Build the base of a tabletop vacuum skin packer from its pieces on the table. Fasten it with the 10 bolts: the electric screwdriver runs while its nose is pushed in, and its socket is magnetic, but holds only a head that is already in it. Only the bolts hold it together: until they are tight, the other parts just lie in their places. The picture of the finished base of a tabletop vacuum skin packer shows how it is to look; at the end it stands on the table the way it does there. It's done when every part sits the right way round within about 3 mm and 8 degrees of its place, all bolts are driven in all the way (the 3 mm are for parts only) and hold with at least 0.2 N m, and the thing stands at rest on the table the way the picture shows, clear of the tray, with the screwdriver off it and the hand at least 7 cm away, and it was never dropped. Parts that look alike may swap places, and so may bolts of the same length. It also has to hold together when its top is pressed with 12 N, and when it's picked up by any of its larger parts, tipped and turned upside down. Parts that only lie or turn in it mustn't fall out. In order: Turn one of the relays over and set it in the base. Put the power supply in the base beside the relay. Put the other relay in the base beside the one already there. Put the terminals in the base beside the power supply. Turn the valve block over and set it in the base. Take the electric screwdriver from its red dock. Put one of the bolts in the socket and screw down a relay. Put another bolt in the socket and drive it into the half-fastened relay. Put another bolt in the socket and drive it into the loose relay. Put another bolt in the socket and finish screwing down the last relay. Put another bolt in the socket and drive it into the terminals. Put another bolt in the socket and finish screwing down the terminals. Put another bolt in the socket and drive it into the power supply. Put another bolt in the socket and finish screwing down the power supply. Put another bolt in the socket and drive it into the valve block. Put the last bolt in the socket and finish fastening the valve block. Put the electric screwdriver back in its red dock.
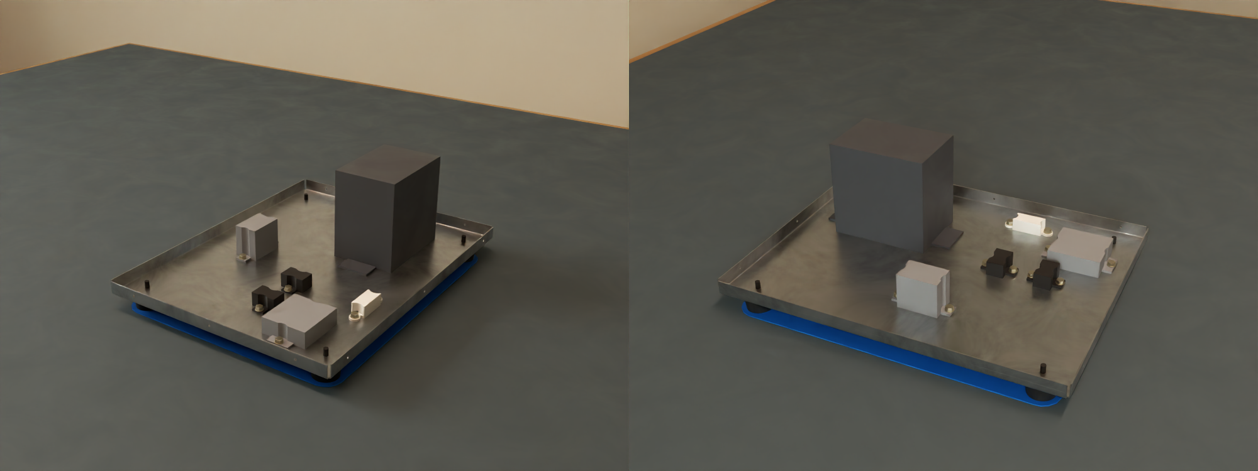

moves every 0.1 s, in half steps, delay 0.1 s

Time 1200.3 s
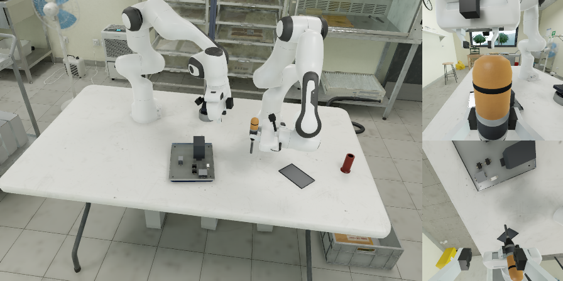C537 R514690542515599495533500595056e429610633 L557709548401494513513500599035e604612605

R395524486501500504500 L593502504500476500500
R394524488501500504500 L591500503500476500500
R395526486501500504500 L591498505500476502500
R397524484501500504500 L591496503500476502500
R397524482 L593498504500476500500
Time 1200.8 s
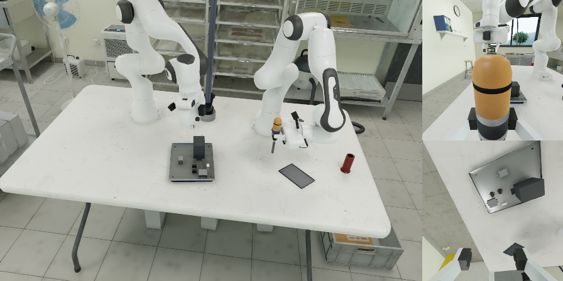C537 R486697538512599496532500595056e424607639 L582709549401494490490500599035e610611611

R397522482501502504500 L593498504500476500500
R399522483503502505500 L594498502500476502500
R399524483 L594498500500476502500
R399526483501500504500 L596498502500474500500
R397528484 L596496502500474500500
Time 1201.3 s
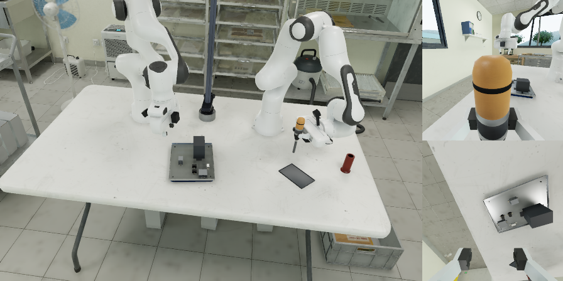C537 R458704534509600498532499595056e419606639 L608708549406493468468500595035e617611614

R399526485501500504500 L593498504500474500500
R397524486501502504500 L591502505500476502500
R401524487501500504500 L593500504500474502500
R401526487501500504500 L595498504500474500500
R399526485501502504500 L597498504500474500500
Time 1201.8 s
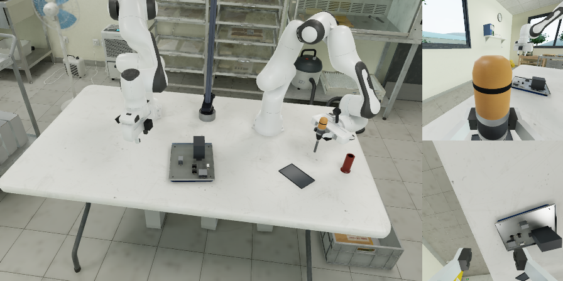C537 R431711530506600499532499595056e415607636 L633708550416493446446500584035e624614616

R397522482501502504500 L595502506500474500500
R395524484501500504500 L593502506500474502500
R395526484 L595498506500474500500
R395524484499500504500 L591496505498476500500
R399520485 L585496504498478500500
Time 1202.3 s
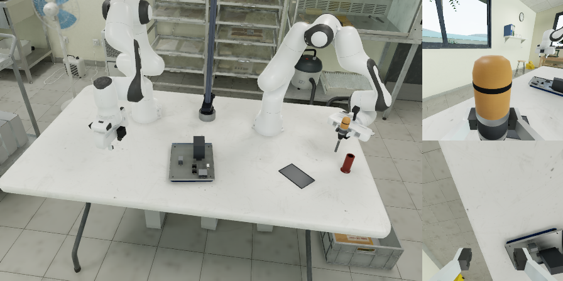C537 R403717526503600500532499595056e409610629 L659708552431493428428500569035e632617616

R413518486501502504500 L573496501500480502500
R431516487 L557496502500484500500
R457508493 L536498502500488500500
R478504497500500502500 L520500502
R494502499 L508500502
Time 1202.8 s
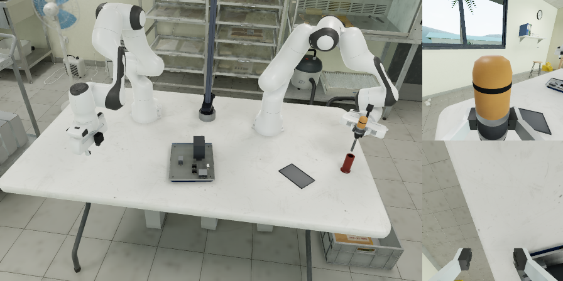C537 R384721523500600500533500595056e405613624 L675708553442493419419500558035e635619617

hold
hold
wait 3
L500502498
L500510498
L500524500
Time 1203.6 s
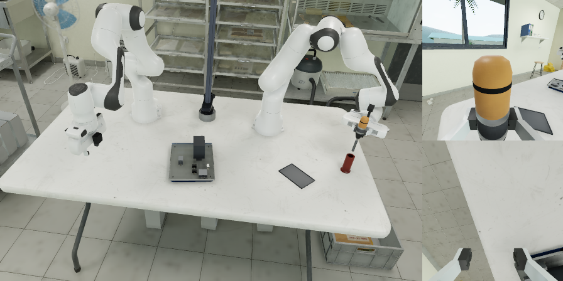C537 R384721523500600500533500595056e405613624 L675708553442493419419500558035e636620616

L500542500
L500558500500498500500
L502564500
L504560501
L502554500
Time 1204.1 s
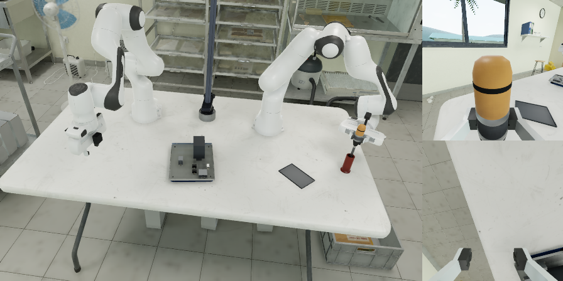C537 R384721523500600500533500595056e405613624 L676722553443492418418500558035e644628611

L500546498
L498536500
L498526500
L500518502
L500512502
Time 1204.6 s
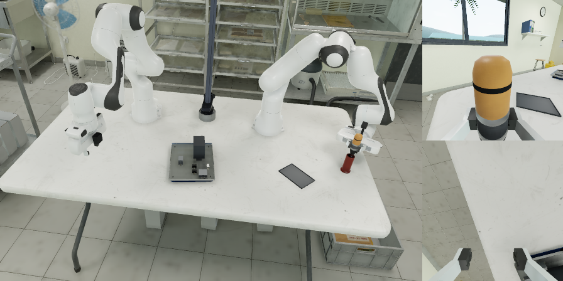C537 R384721523500600500533500595056e405613624 L676732553443492418418500557035e648635608

hold
hold
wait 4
L500502500
L500506500
L500506500
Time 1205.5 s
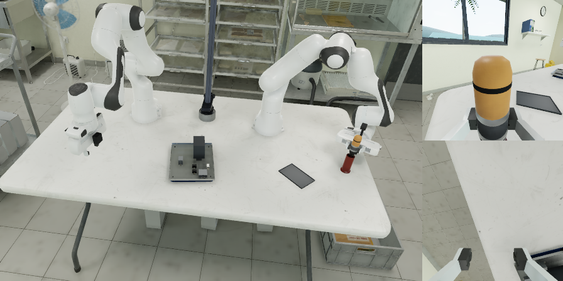C537 R384721523500600500533500595056e405613624 L676734553443493418418500557035e649635608

L500506500
L500506500
L500508500
L500506500
L500506500
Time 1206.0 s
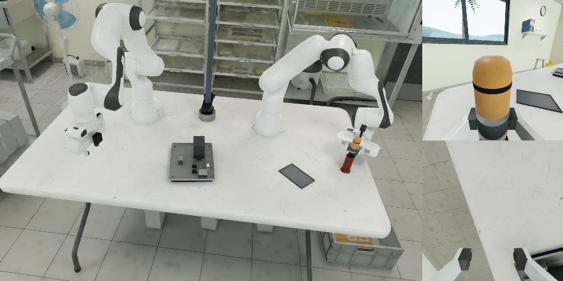C537 R384721523500600500533500595056e405613624 L675736553443492418418500558035e650637607

hold
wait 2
L500500500
L500502500
hold
hold
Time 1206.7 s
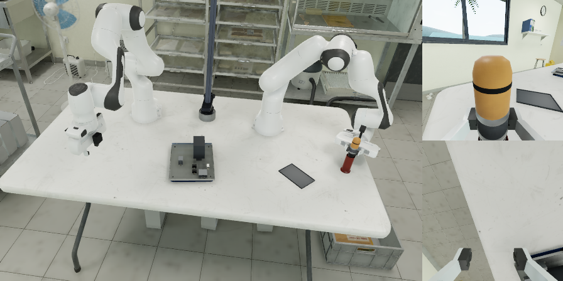C537 R384721523500600500533500595056e405613624 L675737553443493418418500557035e650637607

hold
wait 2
Le506500511
hold
L502498500500500500500
hold
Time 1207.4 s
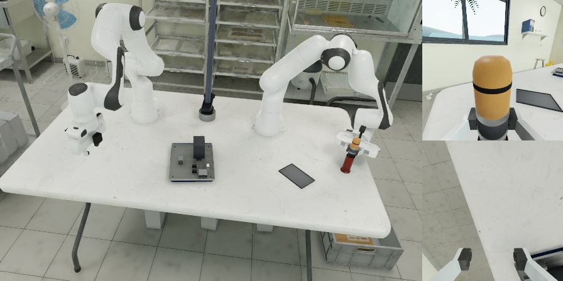C537 R384721523500600500533500595056e405613624 L675737553443492418418500558035e651637609

L500498500
hold
L500500500500500500519
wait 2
L500500500
hold
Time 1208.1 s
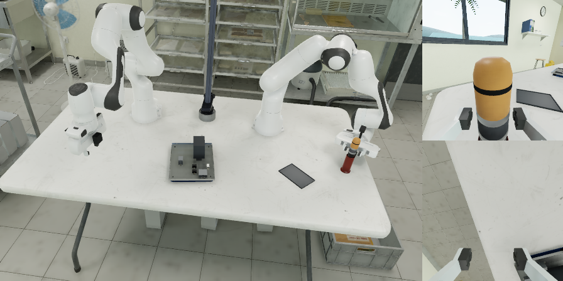C537 R384721523500600500533500595056e405613624 L675737553443492418418500557054e651637609

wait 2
L508502512
L517502524
L529504539
L531504546
L531504546
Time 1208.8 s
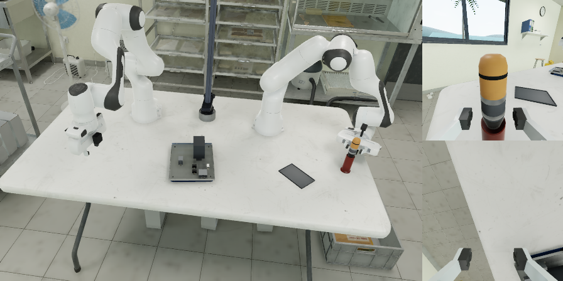C537 R384721523500600500533500595056e405613624 L681738560443492418418500557054e653639611

L525502538
L515502524
hold
hold
hold
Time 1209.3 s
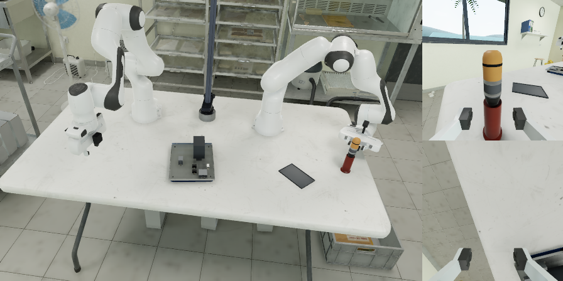C537 R384721523500600500532500595056e405613624 L684738566443492418418500557054e655641613

hold
hold
L500500500
hold
hold
